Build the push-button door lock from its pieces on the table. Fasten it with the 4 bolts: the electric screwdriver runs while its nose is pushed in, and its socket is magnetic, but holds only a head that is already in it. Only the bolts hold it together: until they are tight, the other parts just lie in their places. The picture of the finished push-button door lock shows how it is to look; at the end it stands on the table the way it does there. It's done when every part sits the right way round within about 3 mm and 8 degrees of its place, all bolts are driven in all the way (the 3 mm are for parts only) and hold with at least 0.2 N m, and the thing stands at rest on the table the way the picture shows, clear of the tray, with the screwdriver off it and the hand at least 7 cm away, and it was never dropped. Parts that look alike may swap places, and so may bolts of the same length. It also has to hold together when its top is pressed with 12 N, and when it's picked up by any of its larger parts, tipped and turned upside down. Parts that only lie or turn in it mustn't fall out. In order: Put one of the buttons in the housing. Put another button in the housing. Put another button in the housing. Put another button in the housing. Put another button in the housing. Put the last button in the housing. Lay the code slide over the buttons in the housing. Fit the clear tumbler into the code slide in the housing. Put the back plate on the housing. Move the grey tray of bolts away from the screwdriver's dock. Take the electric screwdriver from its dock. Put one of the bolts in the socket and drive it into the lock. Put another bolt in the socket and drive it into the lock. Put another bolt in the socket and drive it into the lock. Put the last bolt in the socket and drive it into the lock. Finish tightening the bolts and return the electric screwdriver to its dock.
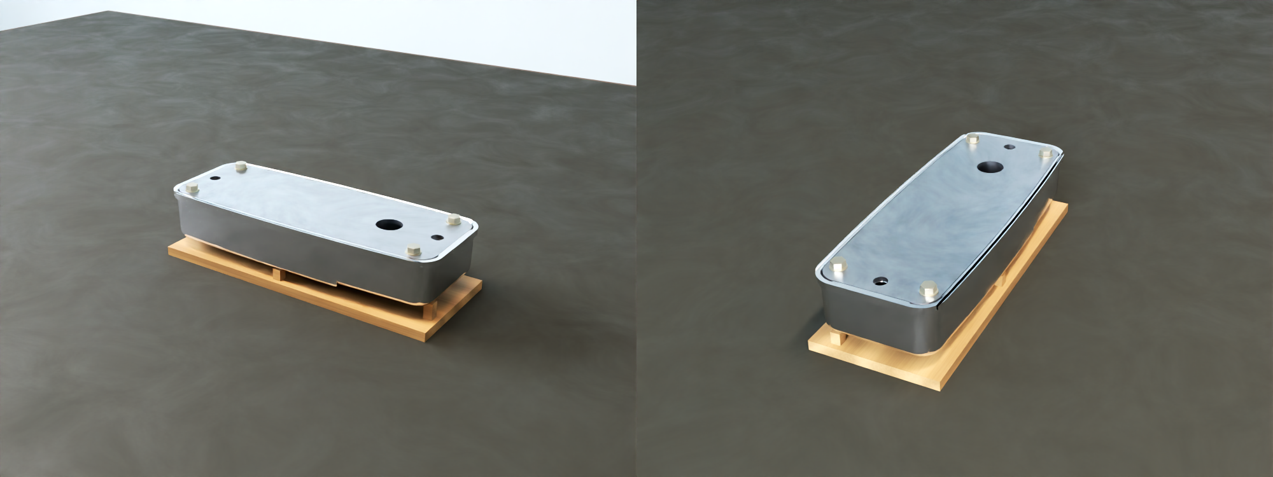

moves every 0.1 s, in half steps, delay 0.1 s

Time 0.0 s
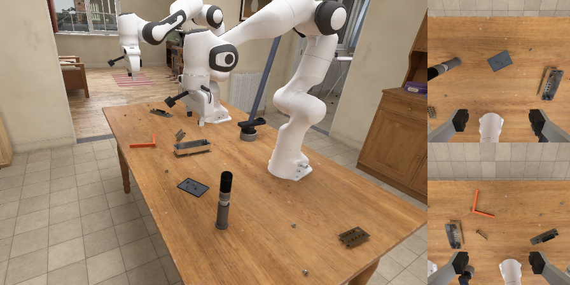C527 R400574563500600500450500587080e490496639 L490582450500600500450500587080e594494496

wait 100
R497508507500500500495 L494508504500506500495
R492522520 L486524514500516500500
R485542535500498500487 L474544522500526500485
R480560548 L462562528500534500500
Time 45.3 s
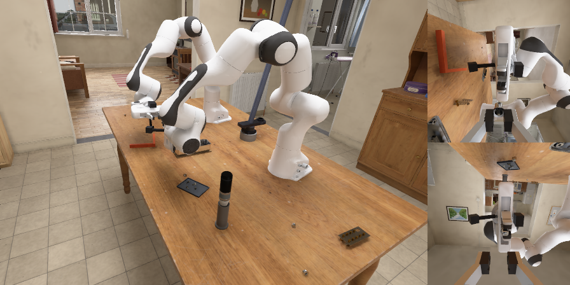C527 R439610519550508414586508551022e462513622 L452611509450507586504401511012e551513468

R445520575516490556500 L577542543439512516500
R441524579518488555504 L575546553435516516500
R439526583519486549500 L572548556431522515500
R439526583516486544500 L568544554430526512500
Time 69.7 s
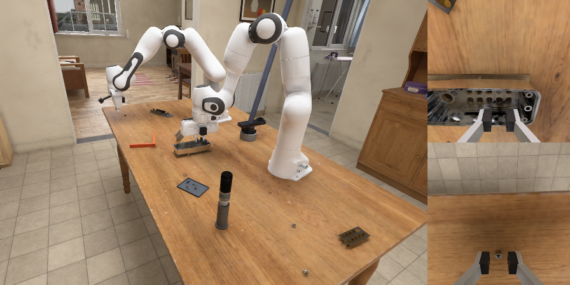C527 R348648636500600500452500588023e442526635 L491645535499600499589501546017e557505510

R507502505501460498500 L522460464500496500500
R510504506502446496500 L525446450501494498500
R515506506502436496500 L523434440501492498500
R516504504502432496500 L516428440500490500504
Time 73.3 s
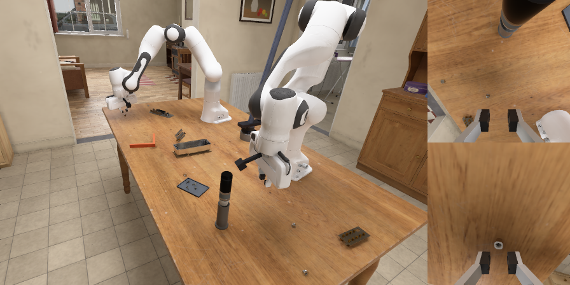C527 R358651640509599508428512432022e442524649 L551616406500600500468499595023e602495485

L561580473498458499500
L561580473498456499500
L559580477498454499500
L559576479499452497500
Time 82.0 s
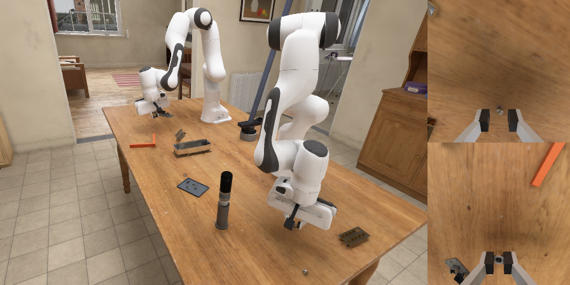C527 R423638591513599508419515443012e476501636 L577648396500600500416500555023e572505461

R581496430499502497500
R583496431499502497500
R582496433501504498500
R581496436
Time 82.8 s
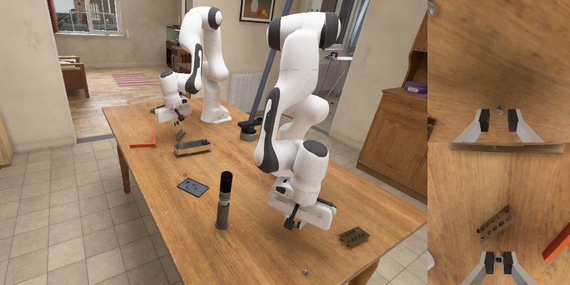C527 R459637563515598509417517447012e486499629 L577648396500600500416500555023e572505461

R586502439501504498500
R586502439499504497500
R584504440499504497500
R581512441499504497500
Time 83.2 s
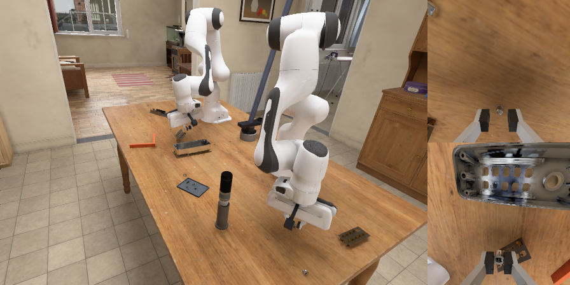C527 R478637550516598508416518450012e488501624 L577648397500600500416500555023e572505461

R572520446501506498500
R560526454501506498500
R545528465499504497500
R528526479
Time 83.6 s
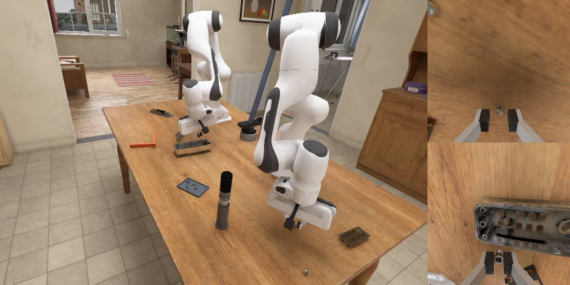C527 R493641539517598509414520453012e486505615 L577648397500600500416500555023e572505461

R513518490498502499500
R503508497
hold
hold
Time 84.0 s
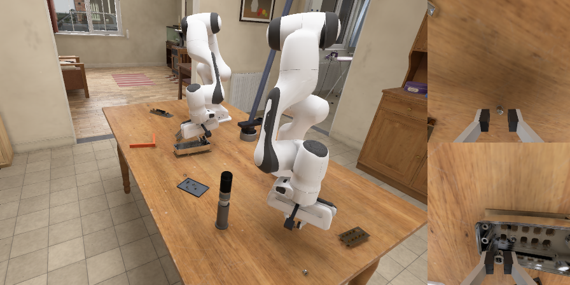C527 R495644537518598508413520454012e485508611 L577648396500600500416500555023e572505461

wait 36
R500504500
R499516497502500501500
R499528497504500502500
R498530499
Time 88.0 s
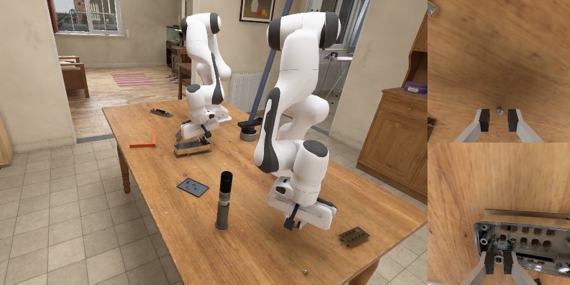C527 R495646537518598509413520454012e484509609 L577648396500600500416500555023e572505461

R500524500
R500518500
R500514500
R500510500
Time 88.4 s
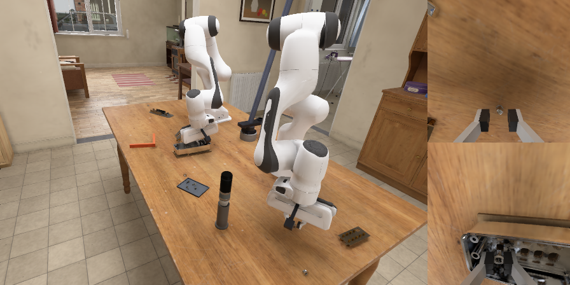C527 R495651537518598510413520454012e482512606 L577648397500600500416500555023e572505461

R500508500
R500504500501500498500
R500504500
hold
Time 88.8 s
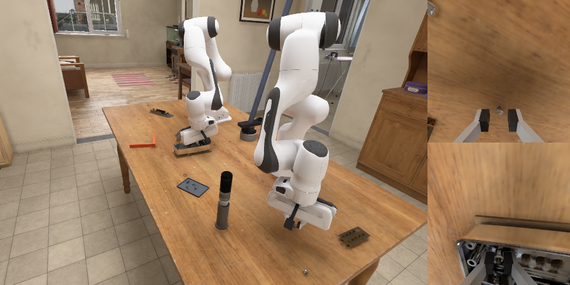C527 R495653537518598510413520454012e481513604 L577648396500600500416500555023e572505461

hold
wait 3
R500500500499500502514
R500500500499500502504
hold
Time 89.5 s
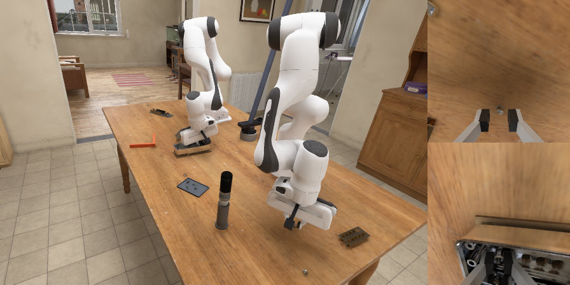C527 R495653537518598510413520454014e481513604 L577648396500600500416500555023e572505461

R502492501
R502480501
R500468500
R500464500
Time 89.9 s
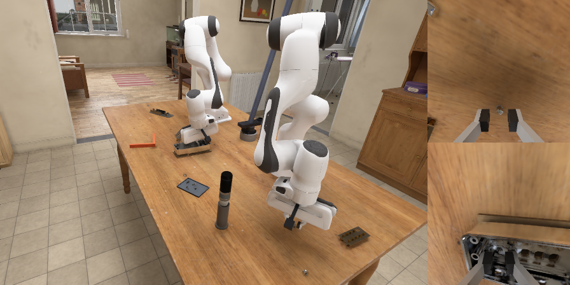C527 R495650537518598510413520454016e482512606 L577648396500600500416500555023e572505461

R500460500
R500460500
R503466499
R501474498
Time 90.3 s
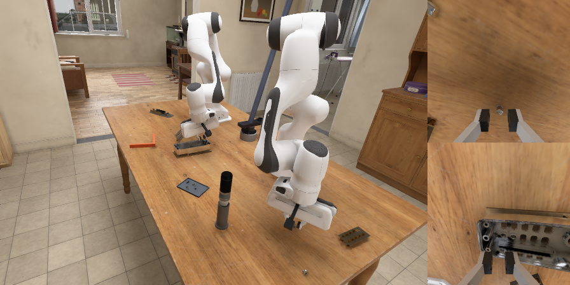C527 R495642537518598510413520454016e485507611 L577648396500600500416500555023e572505461

R500486500
hold
R500500500
hold
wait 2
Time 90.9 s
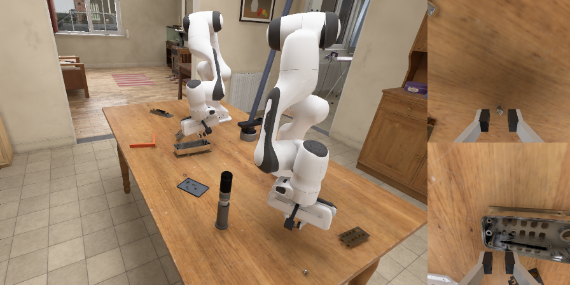C527 R495639537518598510413520454016e487505613 L577648397500600500416500555023e572505461

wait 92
R496494498499504497500 L500500500500504500500
R484480498494512493500 L500502504500514500500
R468462493487522490500 L505502509500528500500
R456444490480530485500 L508504512500540500500
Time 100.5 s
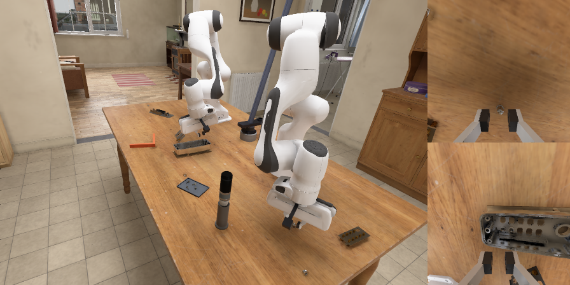C527 R494638537520598507412521457016e487505615 L577648397500600500419500559023e572505461

R448430489477536482505 L511504515500550500500
R440420488479538478500 L510506517500556500500
R436418486478538476503 L510506517500558500500
R430418486478538474500 L510508517500558500500
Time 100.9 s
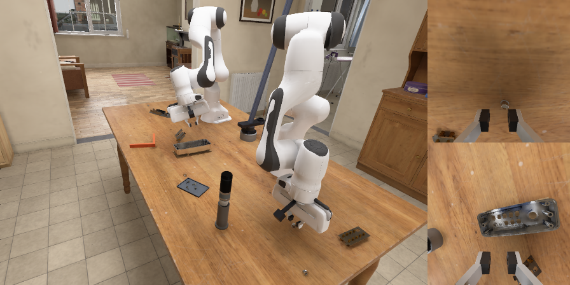C527 R482621534533593483407529479021e492499626 L579649400500600500450500586023e576504460

R425420488478538469500 L510506517500558500500
R420426490478540465500 L508506516500556500500
R416434489479540461500 L508506516500550500500
R414448488480540455500 L508504512500540500500
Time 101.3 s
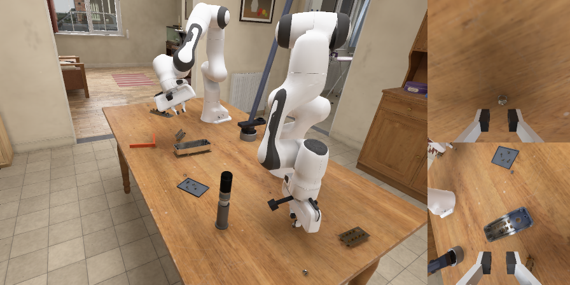C527 R466605532544579457413549500019e497496633 L581651404501600499491501600023e579504459

R414462488478540450503 L505502509500528500500
R419480486476540444500
R427498483477538441500
R438522483477532436500
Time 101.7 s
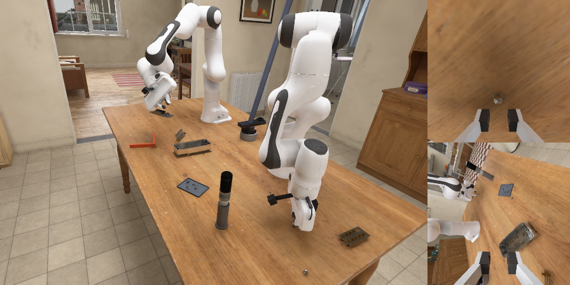C527 R448598529553551432439578512022e487498633 L582651406501600499508501600023e581504459

R454536481478528434500
R469544476479524437500
R484540470482518445500
R500534470485512457500e426554491
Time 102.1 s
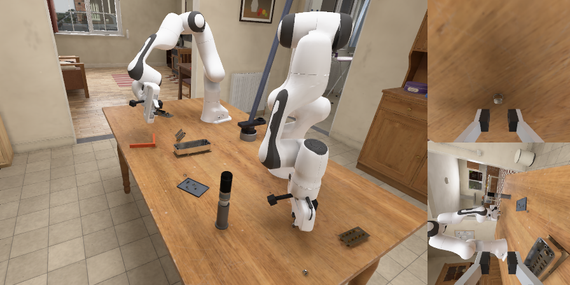C527 R439604524553515417482598506022e465507630 L582651406501600499507501600023e581504459

R509524469490508472500
R514514471495504485500
R515508480
R508504490
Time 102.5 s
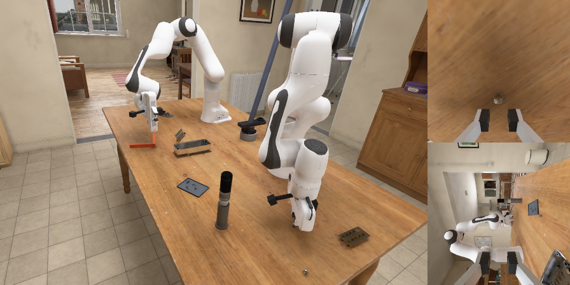C527 R440608518550500413500600500022e454516628 L582651406501600499507500600023e581504459

R503502497
hold
hold
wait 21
L500510500
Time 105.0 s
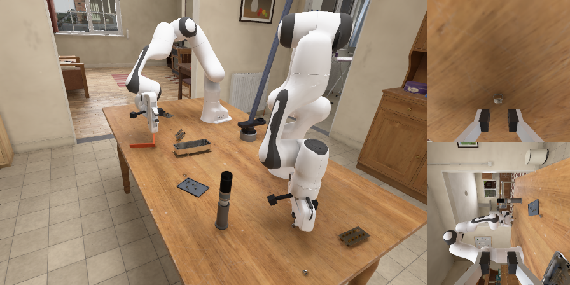C527 R441609517550500413500600500022e454517627 L582651405501600499507500600023e581504459

L501524498499502502500
L501530498
L502526501502500501500
L500516500
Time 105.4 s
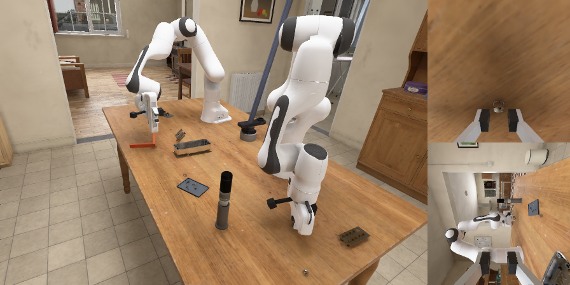C527 R441609517550500413500600500022e454517628 L582656405500600499508501600023e581506454

hold
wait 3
L500500500500500500477
hold
hold
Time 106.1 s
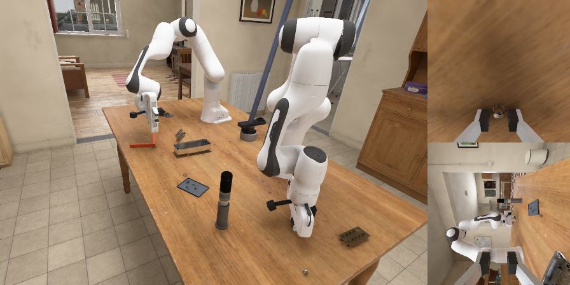C527 R441609517550500413500600500022e454517628 L582657405500600500508500600023e581508452

hold
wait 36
L500498500
L498486499502500501500
L497472497504502502500
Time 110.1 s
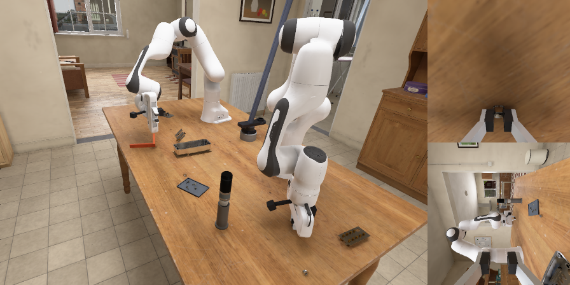C527 R441609517550500413500600500022e454517628 L582657405500600500508500600012e581508452

L490452492507506505500
L481436488512508507500
L468422482517512511500
L459416483521516513500
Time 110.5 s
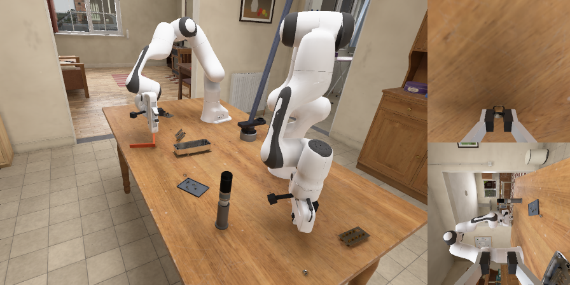C527 R441609517550500413500600500022e454517628 L580648404497600505512495599012e583502461

L449412487520516515500
L439412496520514515500
L433416505519514517500
L430422512517512516500
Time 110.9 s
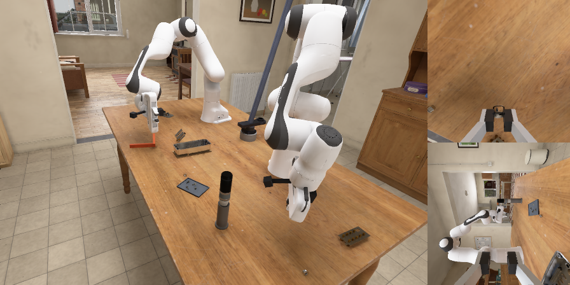C527 R441609517550500413500600500022e454517627 L571632401489598518522484596012e590497473

L426428521515512515500
L425432529516512513500
L424434536516510513500
L424434542515510515500
